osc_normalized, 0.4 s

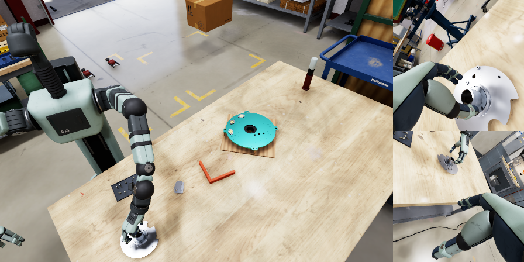R 550 -238 176, 0 0 -100, 51 86 0, 81, tips 12 -10 103, 20 89 104, 5 89 105, -8 34 55. L 628 161 68, 0 1 -100, -57 82 0, 55, tips 13 -5 105, 20 -73 106, 5 -73 105, -9 -34 55. Base. Camera 1076 319 983, -67 19 -72, 34 94 -7

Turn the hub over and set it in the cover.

[0.000, 0.000, 0.000, 0.000, 0.000, 0.000, -1.00, 0.000, 0.000, 0.000, 0.000, 0.000, 0.000, 0.000, 0.000, 0.000, 0.000, 0.000, 0.000, 0.002, -0.011, -0.016, 0.000, 0.000, 0.000, -0.37, 0.000, 0.000, 0.000, 0.000, 0.000, 0.000, 0.000, 0.000, 0.000, 0.000, 0.000, 0.000, 0.000, 0.000, 0.000]
